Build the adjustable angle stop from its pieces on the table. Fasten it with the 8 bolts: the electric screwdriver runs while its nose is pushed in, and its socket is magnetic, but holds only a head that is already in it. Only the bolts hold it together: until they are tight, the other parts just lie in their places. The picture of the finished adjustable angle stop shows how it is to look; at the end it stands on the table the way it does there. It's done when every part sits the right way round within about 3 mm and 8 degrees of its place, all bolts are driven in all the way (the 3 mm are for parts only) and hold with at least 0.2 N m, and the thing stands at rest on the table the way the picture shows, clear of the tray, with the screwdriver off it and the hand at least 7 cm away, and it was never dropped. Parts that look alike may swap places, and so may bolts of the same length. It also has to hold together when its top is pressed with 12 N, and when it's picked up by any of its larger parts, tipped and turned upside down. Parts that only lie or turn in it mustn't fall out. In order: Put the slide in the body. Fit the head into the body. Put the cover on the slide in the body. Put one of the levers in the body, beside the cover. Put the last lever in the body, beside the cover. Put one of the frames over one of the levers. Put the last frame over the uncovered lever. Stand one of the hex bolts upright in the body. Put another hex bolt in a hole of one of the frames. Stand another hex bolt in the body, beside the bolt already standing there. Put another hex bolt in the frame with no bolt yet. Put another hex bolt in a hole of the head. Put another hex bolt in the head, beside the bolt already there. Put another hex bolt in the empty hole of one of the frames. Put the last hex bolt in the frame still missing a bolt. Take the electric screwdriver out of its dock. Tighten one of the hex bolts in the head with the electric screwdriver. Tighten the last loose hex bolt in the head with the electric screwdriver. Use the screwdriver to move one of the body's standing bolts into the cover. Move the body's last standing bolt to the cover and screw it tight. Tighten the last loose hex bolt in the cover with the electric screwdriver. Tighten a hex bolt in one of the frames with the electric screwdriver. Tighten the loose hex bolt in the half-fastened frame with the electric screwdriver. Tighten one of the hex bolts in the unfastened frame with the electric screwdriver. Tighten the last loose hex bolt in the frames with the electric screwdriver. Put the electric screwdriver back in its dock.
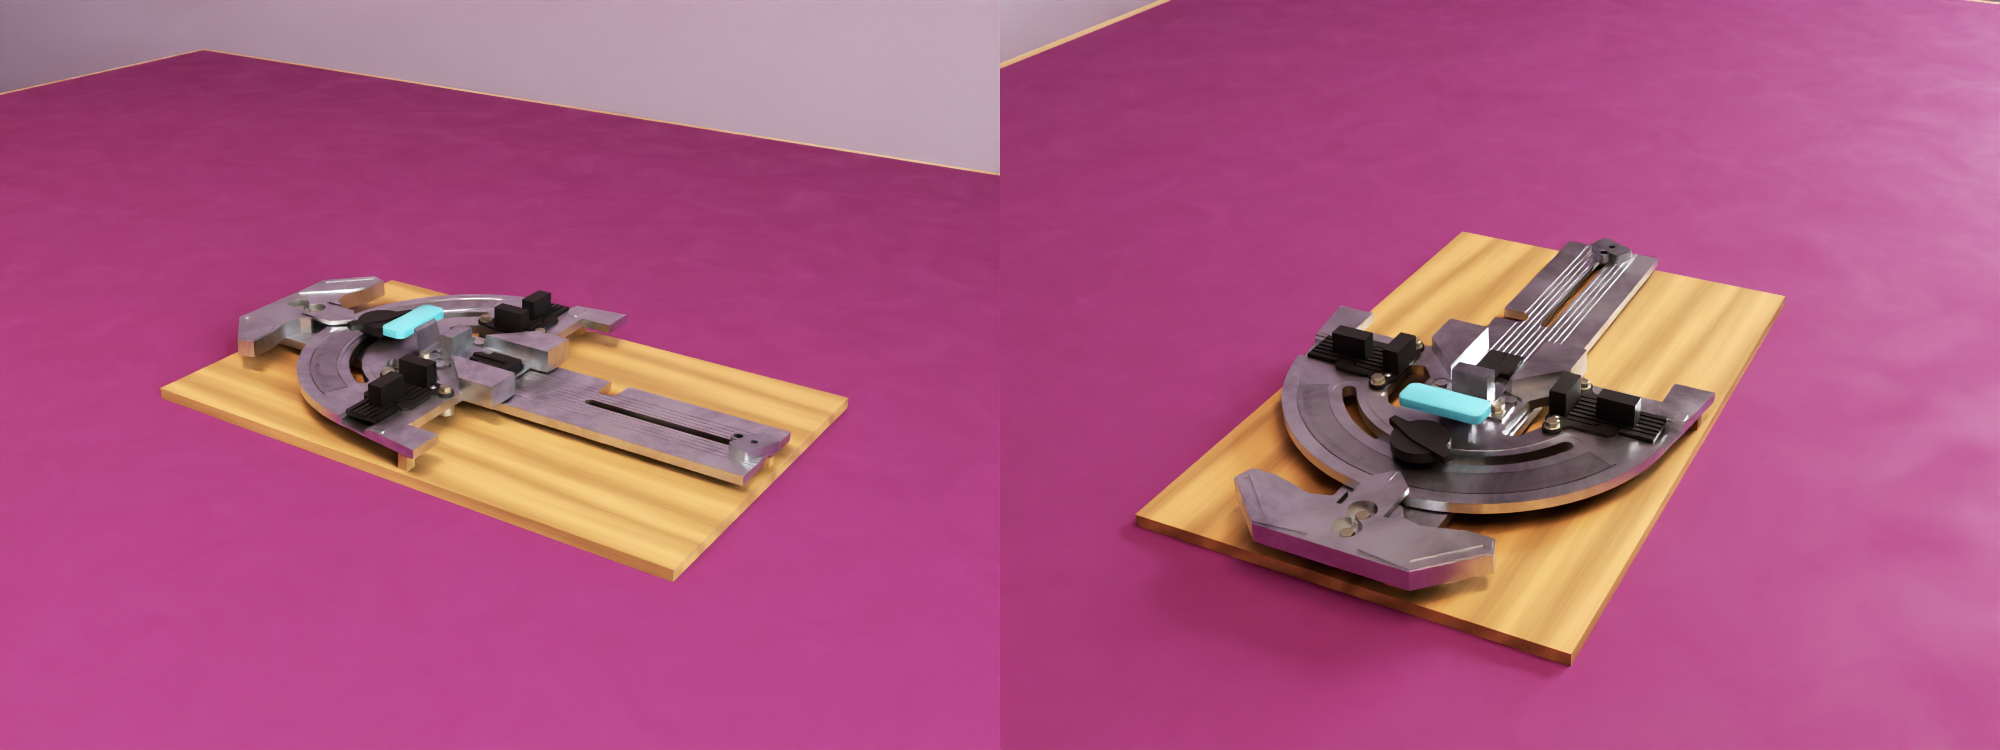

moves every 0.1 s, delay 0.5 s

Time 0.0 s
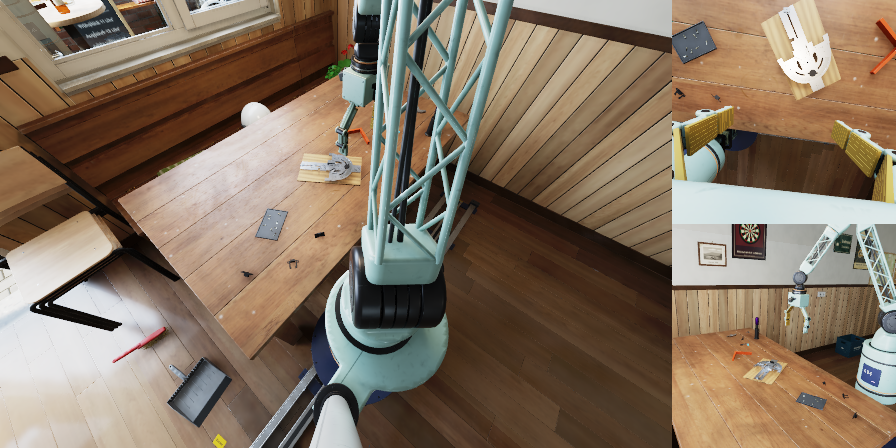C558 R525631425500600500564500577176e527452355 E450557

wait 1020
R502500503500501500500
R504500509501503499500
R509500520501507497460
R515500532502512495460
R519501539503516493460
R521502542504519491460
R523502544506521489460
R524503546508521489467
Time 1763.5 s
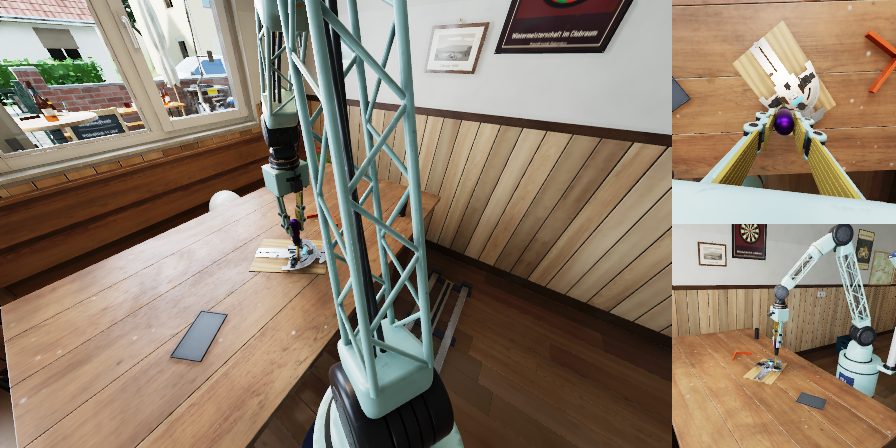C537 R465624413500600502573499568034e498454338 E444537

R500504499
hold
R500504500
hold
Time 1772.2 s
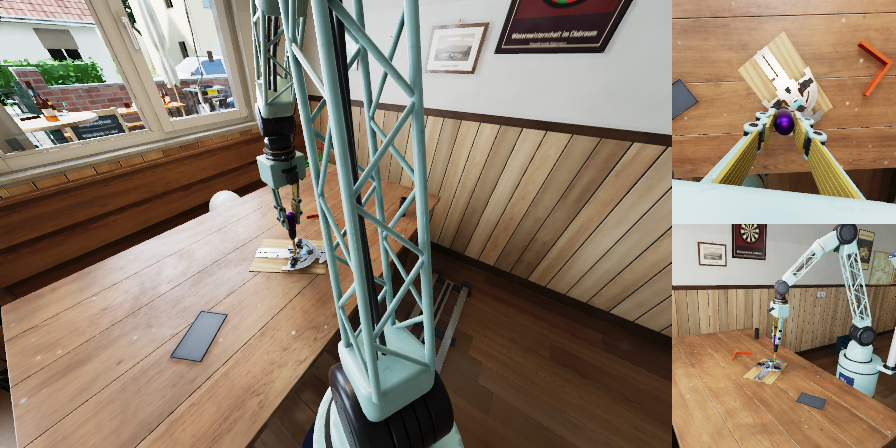C537 R459616414500600504573498568034e497452333 E444537

R500499500500500500500
hold
hold
hold
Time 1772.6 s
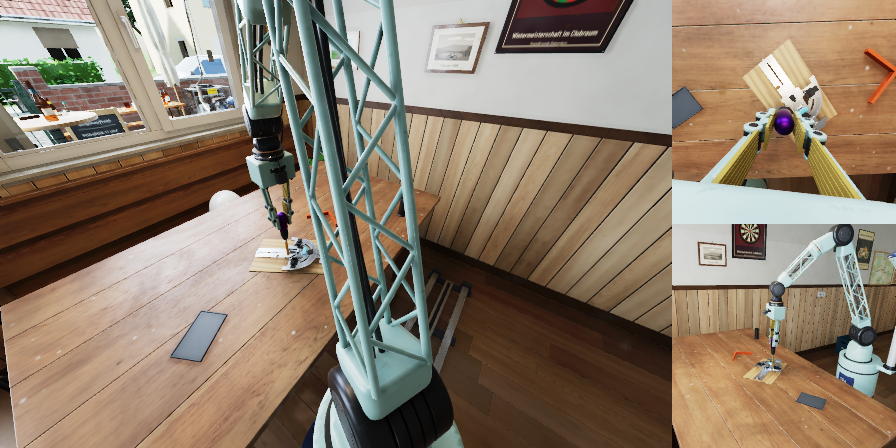C537 R454619416500600501573499568034e494455337 E444537

hold
hold
hold
hold
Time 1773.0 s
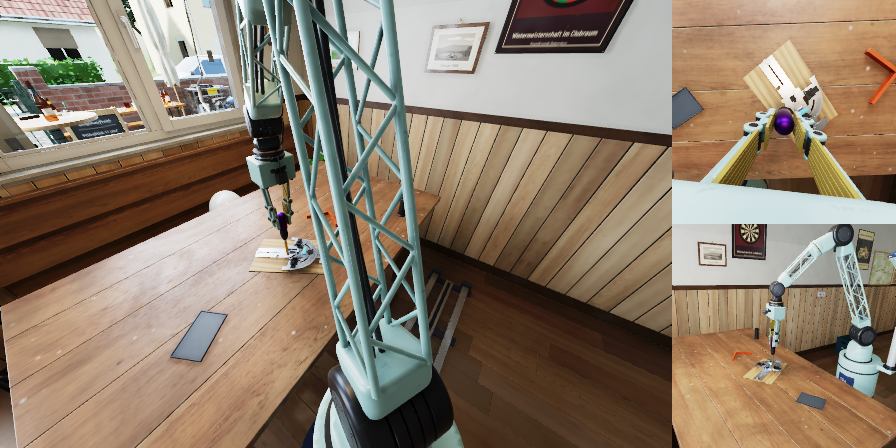C537 R454619416500600501573499568034e493455337 E444537

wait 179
R501499499
R503501497
R505503495
R506505495
R505505496
R502503498
R501501499
hold
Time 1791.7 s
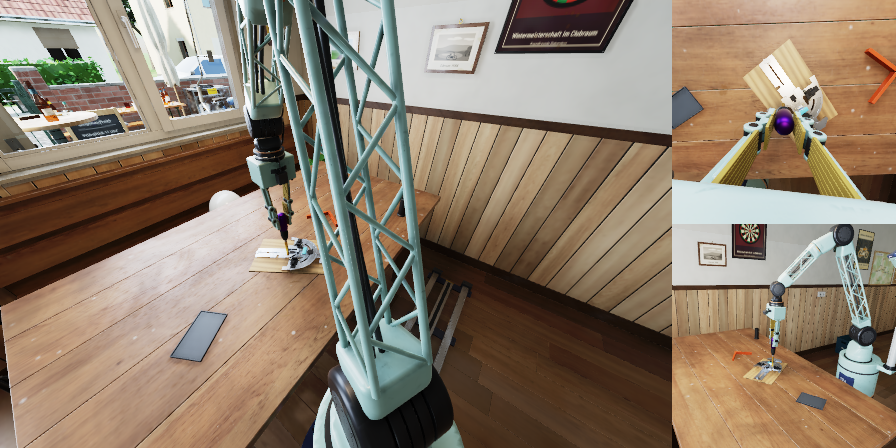C537 R455620415500600501573499568034e494454337 E444537

hold
hold
hold
hold
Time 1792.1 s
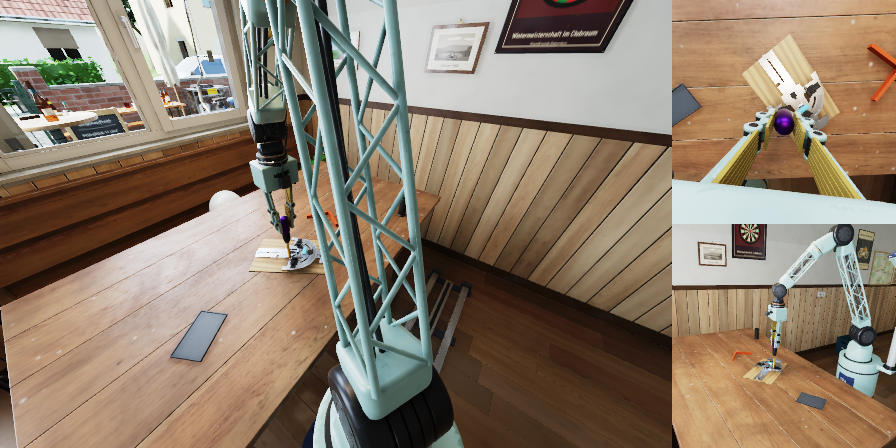C537 R456622413500600501573499568034e494454337 E444537

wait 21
R499499501
hold
hold
hold
hold
hold
hold
